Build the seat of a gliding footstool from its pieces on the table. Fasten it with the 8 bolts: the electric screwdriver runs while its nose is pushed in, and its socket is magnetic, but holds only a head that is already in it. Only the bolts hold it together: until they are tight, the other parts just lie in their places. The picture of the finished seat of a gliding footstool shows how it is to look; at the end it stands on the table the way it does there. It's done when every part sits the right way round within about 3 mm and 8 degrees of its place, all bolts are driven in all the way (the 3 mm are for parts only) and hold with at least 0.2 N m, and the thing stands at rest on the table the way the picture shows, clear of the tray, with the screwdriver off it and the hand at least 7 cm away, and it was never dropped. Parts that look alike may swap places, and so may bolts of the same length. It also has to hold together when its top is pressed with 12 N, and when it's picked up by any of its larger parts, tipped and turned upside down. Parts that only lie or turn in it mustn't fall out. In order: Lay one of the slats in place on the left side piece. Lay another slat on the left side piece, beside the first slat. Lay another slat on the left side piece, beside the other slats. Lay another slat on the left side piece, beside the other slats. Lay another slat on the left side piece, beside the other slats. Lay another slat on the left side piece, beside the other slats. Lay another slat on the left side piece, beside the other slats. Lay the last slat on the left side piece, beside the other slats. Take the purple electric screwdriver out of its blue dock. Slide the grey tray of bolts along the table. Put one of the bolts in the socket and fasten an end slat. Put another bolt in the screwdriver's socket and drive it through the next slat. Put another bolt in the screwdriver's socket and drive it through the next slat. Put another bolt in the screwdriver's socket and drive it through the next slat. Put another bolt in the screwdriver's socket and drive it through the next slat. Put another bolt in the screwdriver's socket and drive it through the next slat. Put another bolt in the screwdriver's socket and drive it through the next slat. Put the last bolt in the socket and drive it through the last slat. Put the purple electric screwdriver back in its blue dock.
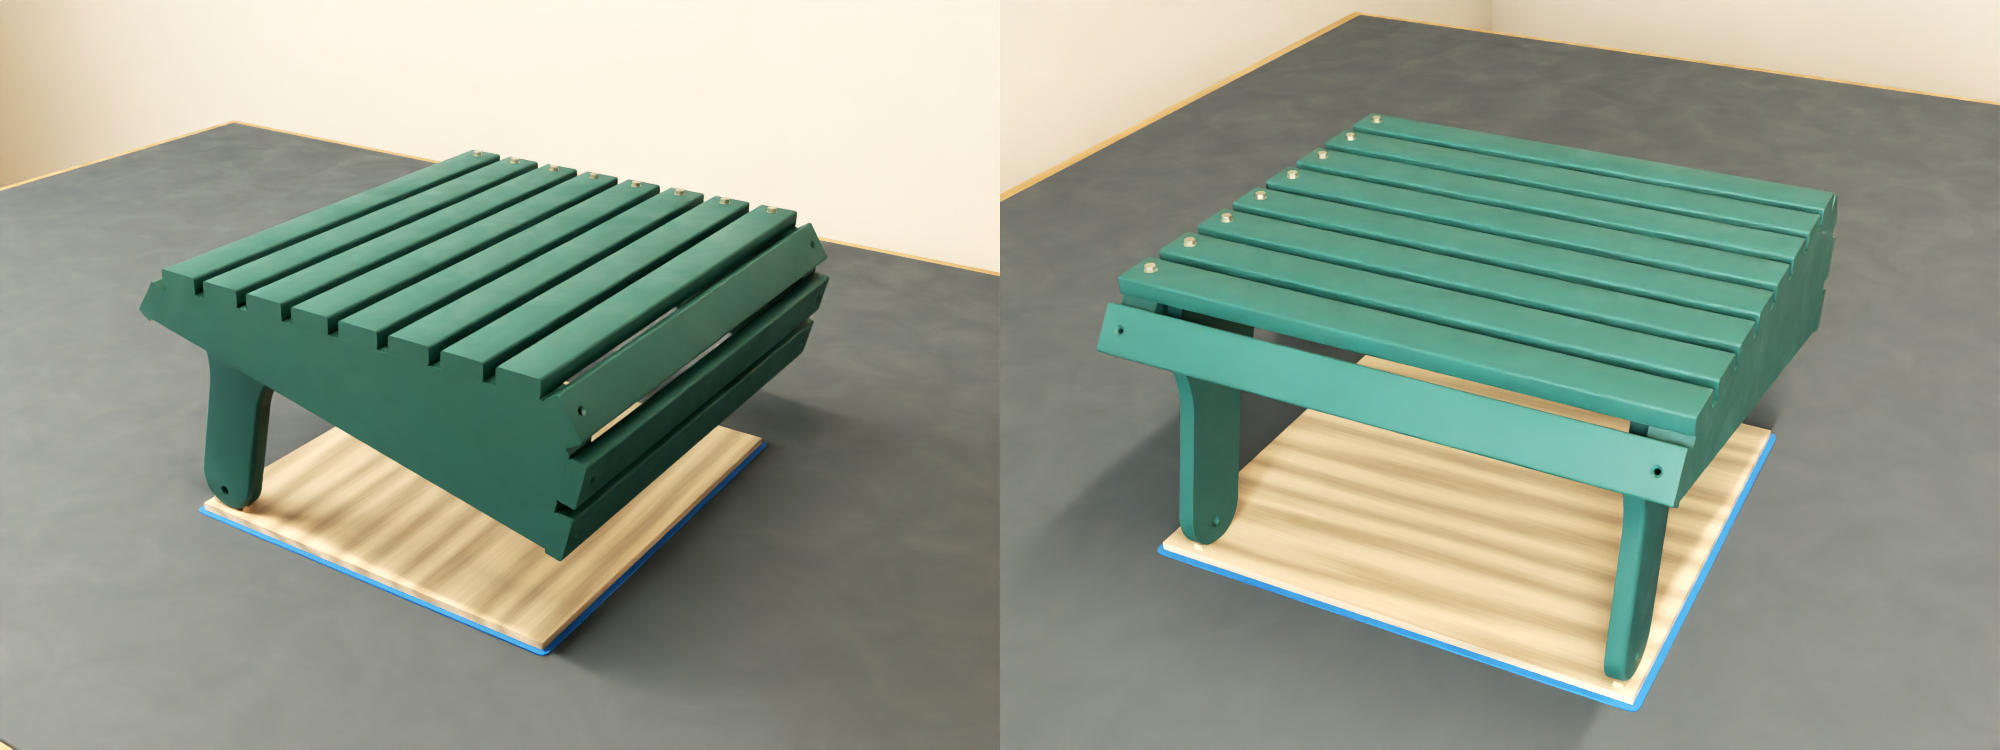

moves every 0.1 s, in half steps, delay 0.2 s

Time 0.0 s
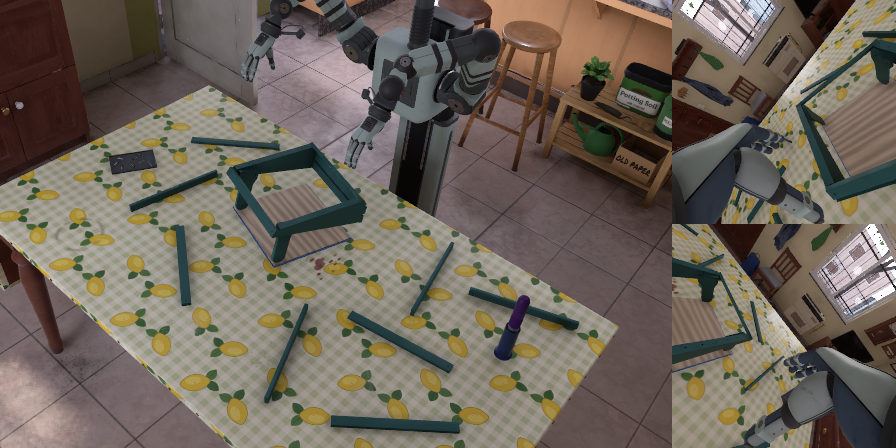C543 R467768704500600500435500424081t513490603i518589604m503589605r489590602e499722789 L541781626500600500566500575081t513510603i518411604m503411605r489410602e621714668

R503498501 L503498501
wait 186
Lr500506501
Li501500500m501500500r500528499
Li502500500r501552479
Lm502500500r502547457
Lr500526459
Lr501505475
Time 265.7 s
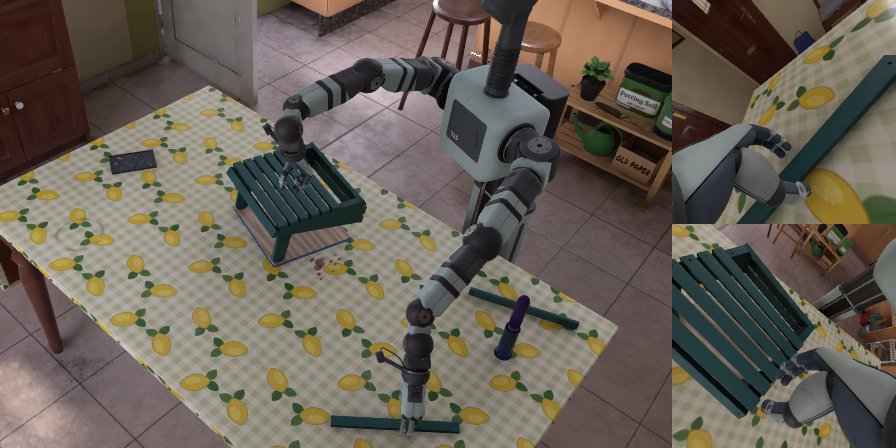C543 R494790598462590481580543542029t513519604i520560605m506561605r492534555e543728643 L570854463500600500502500600044t513489604i520432605m505432605r492466555e611769533

Lt501484497i499508499m500507498r500500498
Lt500502500i500501500m500501500r500500501
L506496506t500504501i501500500r500500501
Lt500505501i500499500m500499501
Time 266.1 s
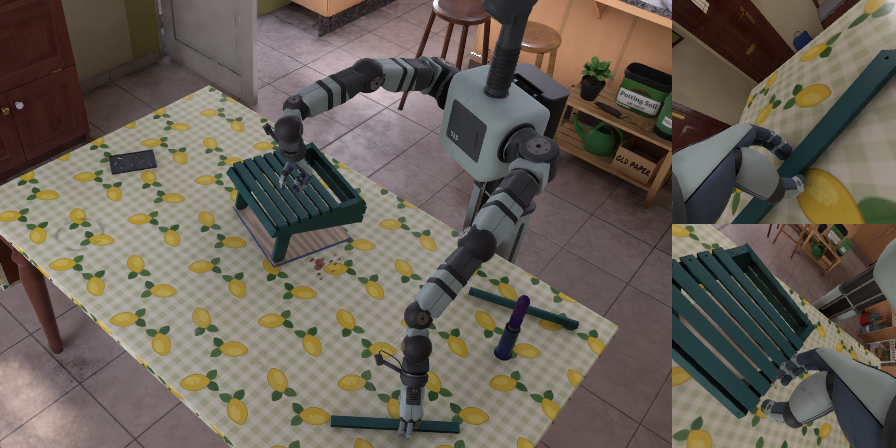C543 R494789598462590481580543542029t513519604i520560605m506561605r492534555e543728643 L570856463500600500502500600028t513478603i519438605m505437604r492466554e609773536

Lt500502500i500501500m500501500
Lt499500500i500500501m500500501
Lt500497500i500503500m500503500
Lt500496500i500505500m500505500
Lt500496500i500506500m500505500
Lt500496500i500505500m500505500
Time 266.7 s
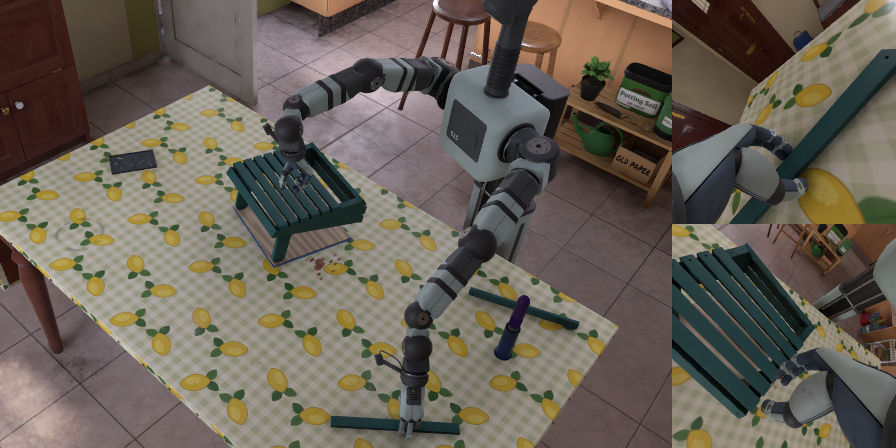C543 R494789598462590481580543542029t513519604i520560605m506561605r492534555e543728643 L570856463500600500502500600034t512483604i520437606m505436605r492466555e609773536

Li500505500m500505500
Lt500497500i500500499m500505500
Lt500497499i500503499m500502499
Lt501487496i499507498m500505497r500500498
Lt502479493i499512497m499509496
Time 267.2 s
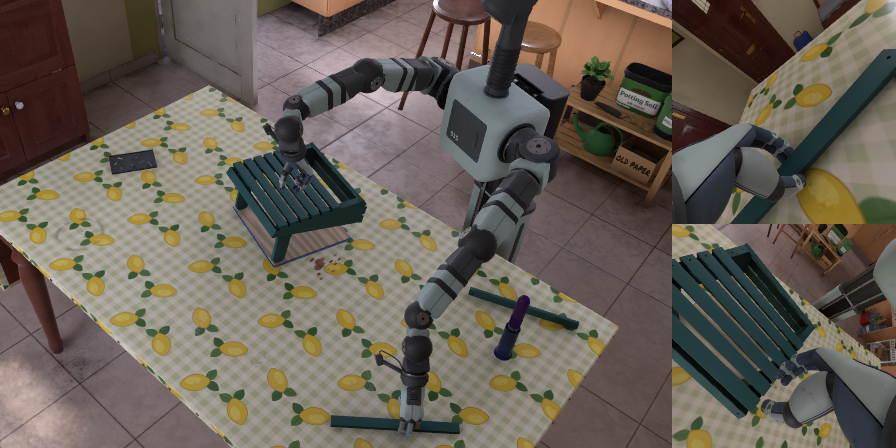C543 R494789598462590481580543542029t513519604i520560605m506561605r492534555e543728643 L570856462500600500502500600024t513479605i520442605m505443606r492466555e609773536

Lt502478493i498512497m499510496r500500497
Lt502478493m499511496
Lr500500498
Lr500500498
L505494504r500500498
Lr500500498
Lr500500498
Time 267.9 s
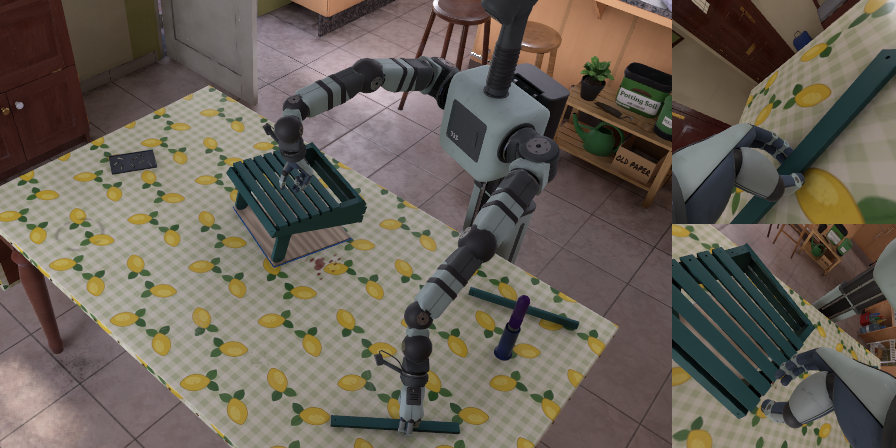C543 R494789598462590481580543542029t513519604i520560605m506561605r492534555e543728643 L570856463500600500502500600021t512477604i519444605m505444605r492466551e609773536

Lr500499498
hold
Lr500499499
Lr500499499
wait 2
Lr499499499
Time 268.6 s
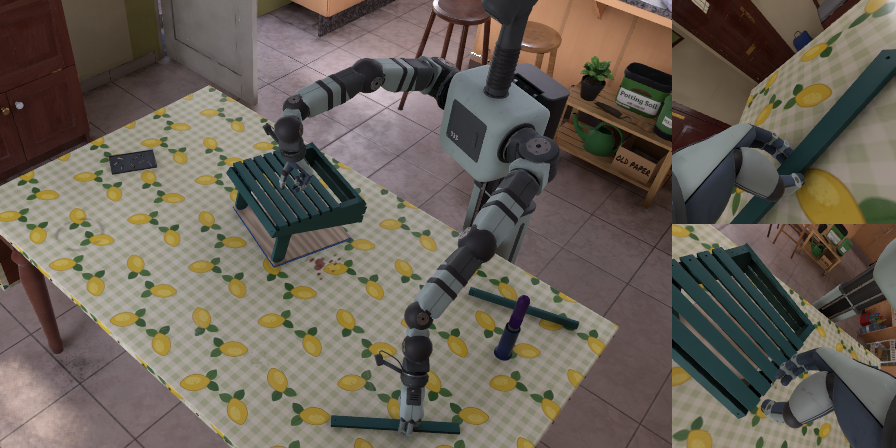C543 R494789598462590481580543542029t513519604i520560605m506561605r492534555e543728643 L570856462500600500502500600021t512477604i519444605m505444605r492464547e609773536

hold
hold
Lm500510496
hold
hold
Lt502478492
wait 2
L503482505
L503462505
L503440510499504498500
L499430519501512497500i499512496
